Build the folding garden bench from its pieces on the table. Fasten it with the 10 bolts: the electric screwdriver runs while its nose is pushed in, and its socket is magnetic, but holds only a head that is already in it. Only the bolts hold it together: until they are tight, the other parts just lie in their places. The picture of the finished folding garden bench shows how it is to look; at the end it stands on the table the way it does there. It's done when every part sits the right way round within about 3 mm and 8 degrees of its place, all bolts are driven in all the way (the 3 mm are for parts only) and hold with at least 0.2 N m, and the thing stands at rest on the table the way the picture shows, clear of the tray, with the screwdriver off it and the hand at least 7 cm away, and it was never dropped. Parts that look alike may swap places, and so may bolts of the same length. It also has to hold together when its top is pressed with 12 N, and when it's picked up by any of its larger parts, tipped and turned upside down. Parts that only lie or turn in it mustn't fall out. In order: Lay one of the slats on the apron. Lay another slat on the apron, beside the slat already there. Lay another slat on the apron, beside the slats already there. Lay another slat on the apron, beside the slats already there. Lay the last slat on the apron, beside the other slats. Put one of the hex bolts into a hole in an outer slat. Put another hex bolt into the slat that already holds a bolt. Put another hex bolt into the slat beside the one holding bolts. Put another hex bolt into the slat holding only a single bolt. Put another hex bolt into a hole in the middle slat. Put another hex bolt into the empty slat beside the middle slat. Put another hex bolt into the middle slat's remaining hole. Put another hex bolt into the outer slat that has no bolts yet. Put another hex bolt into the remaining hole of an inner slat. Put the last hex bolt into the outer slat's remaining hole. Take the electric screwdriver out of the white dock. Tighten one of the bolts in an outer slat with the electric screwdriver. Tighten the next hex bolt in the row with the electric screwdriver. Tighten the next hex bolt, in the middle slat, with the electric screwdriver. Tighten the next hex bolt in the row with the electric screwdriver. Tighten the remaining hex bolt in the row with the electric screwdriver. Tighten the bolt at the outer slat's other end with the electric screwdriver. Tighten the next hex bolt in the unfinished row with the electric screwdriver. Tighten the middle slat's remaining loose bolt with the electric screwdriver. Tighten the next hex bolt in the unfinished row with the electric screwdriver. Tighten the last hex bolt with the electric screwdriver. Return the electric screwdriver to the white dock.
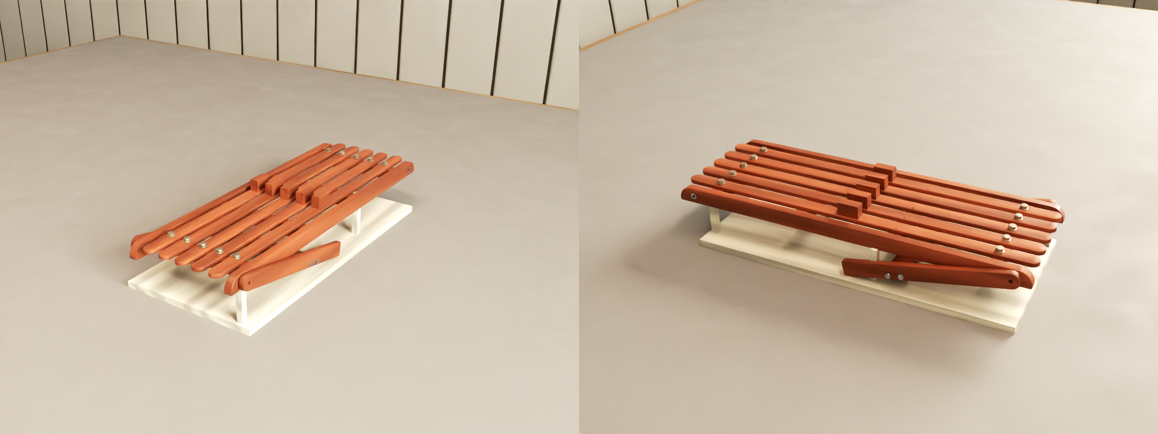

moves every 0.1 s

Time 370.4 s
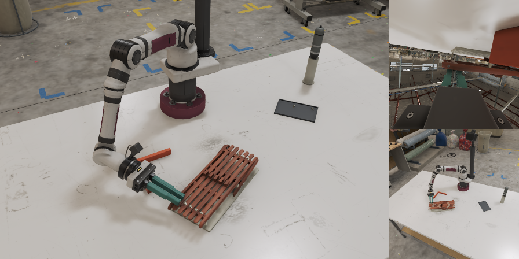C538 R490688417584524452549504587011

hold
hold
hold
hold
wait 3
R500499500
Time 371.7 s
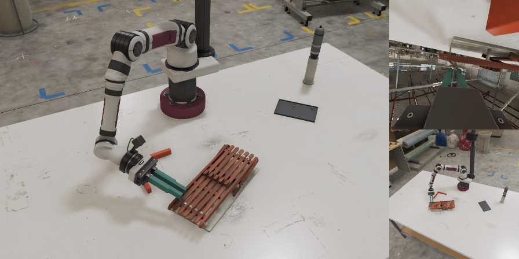C538 R492683420585527454546507588011

R530491536497490511500
R533493541497488513500
R532494542497487513500
R533495543497487512500
R534497543497486513500
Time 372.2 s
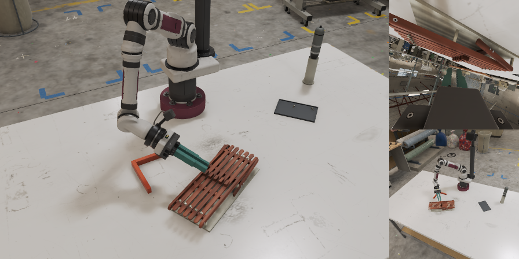C538 R507679439584542466528519594011

R534498542497486513500
R534497542497487513500
R534497542497487513500
R533498542497487513500
R532499542497487513500
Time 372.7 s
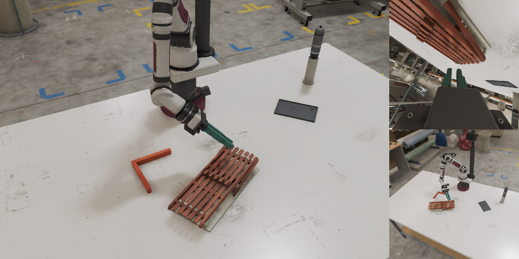C538 R527678463575563483498529596011

R532500542497487513500
R532502542497487513500
R532503542497487513500
R532504541497487513500
R531505540497487513500
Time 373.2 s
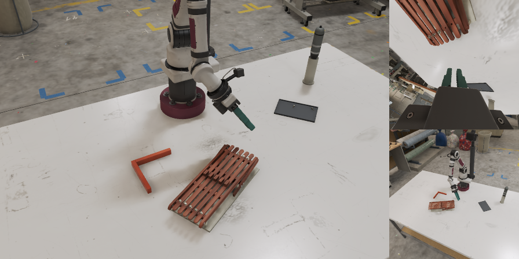C538 R544679484559580494469530590011

R531505541497487512500
R531504540497488512500
R528504537498489511500
R525505533498490510500
R521504527499491508500
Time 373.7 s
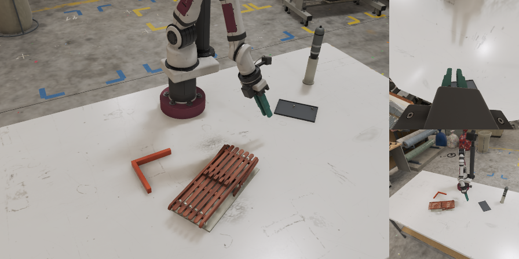C538 R559681503540592499445525580011

R518503522499493507500
R516503519499494506500
R514503517499495505500
R513503516499495505500
R514503516499495505500
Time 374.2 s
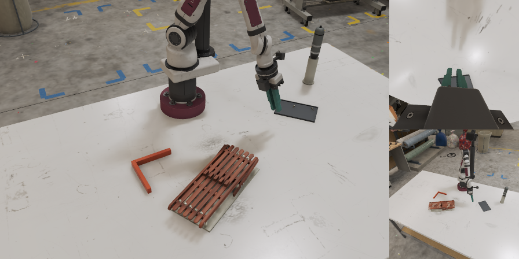C538 R568683513529596500434520572011

R515503518499494505500
R517504520499494506500
R520506525499493508500
R523509529498491509500
R526511532497490510500
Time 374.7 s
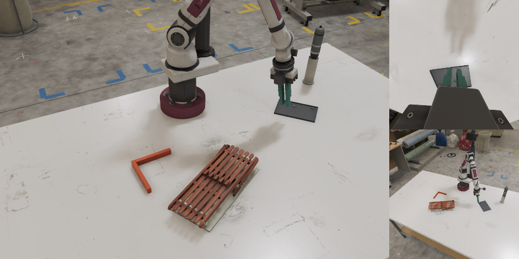C538 R578686524516599500423512562011

R526511533498490510500
R522509528498492509500
R516509522499493507500
R510510515500495504500
R505510508500498502500
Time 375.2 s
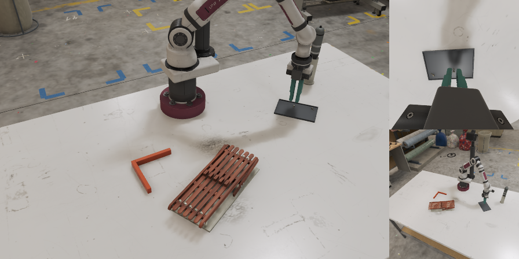C538 R589692537500600497414502551011

R502506503
hold
hold
hold
hold
hold
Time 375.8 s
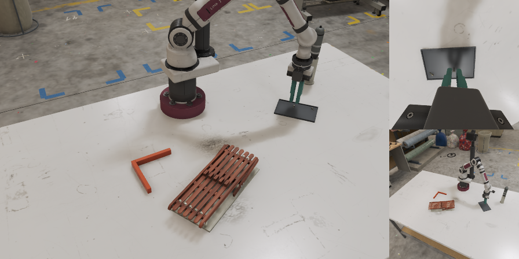C538 R589693538500600497414501550011

hold
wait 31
R501501501500499500500
R502505504
R503508506500498500500
R504511507500497500500
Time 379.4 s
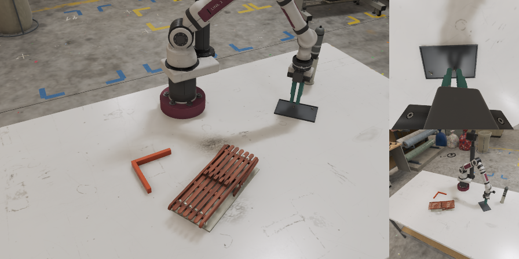C538 R590696540500600497412501548011

R504511507501497500500
R502511505
R501509502
R501506501
R501504500
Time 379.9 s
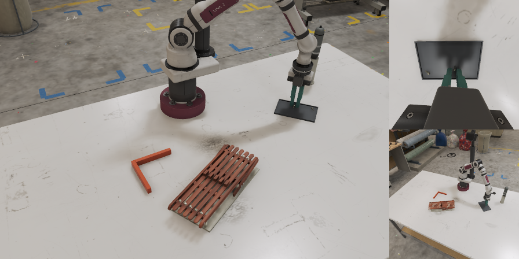C538 R591701542500600498411501546011

R500502500
hold
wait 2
R500501500500499500489
hold
hold
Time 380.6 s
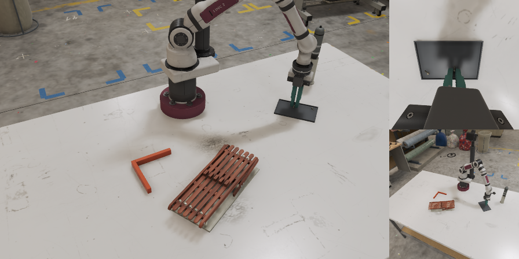C538 R591701542500600498411501546006

hold
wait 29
R500500500
R499492499500501500500
R496481498501501502500
R488476490505504507500
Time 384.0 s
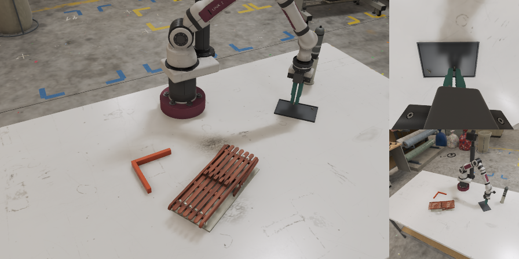C538 R590695541498600499412498547006

R478477480510508512500
R471481474515511514500
R467484472518512513500
R468485472521512510500
R470487472522513506500
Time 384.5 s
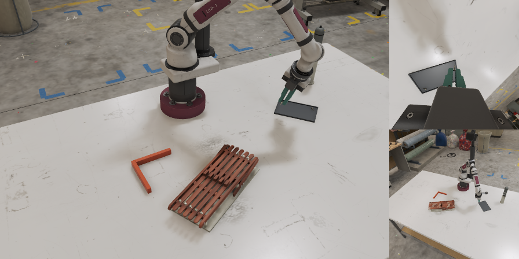C538 R574685526483593533426465558006

R472489473522514502500
R474490475521514498500
R477491476520515494500
R478492477519516492500
R480493476516517489500
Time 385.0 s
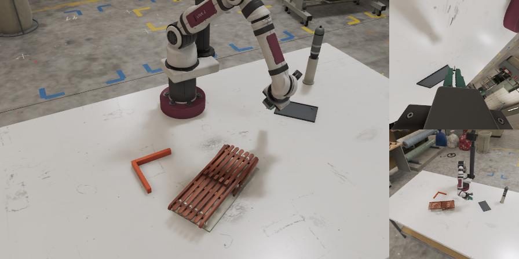C538 R560680513507574567439450561006

R482493475513518487500
R483495474511518486500
R483496473509519485500
R484497473506520484500
R484497473504520484500
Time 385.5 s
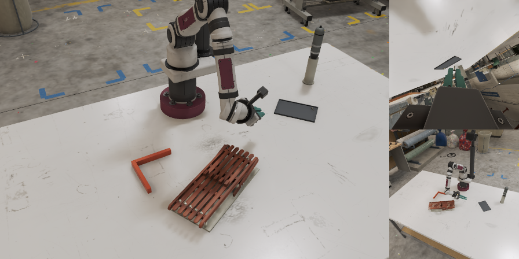C538 R551678500551554567449456574006

R484497473502521485500
R485498473500521486500
R485499473497522486500
R484499474495522487500
R484500474494522489500
